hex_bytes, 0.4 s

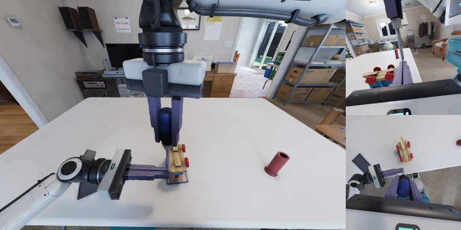R -14 192 200, 0 100 -1, 95 -1 -32, 30. L -23 342 201, 99 11 3, 3 0 -100, 2. Base. Camera 495, 0 54 84, 100 0 0

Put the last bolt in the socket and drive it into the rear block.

7F57FE81D7FB805337FFF800800800800800800FFF800800800
